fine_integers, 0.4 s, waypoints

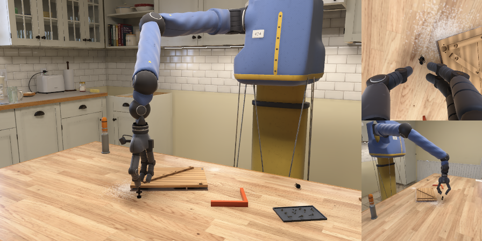R 936 -208 79, 0 1 -100, -98 -20 0, 32, tips 0 -34 177, 15 21 178, -15 21 179. Base. Camera 1841 538 523, -83 -53 -19, -54 84 0
93592,-20827,7938,-24328,19832,78,3244,0,-3352,17717,1517,2147,17842,-1517,2138,17862,0,0,0

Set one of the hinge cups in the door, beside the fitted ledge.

93595,-20826,7922,-24329,19838,81,1371,0,-2004,17397,1517,1180,17574,-1517,1130,17593,0,-5,-1
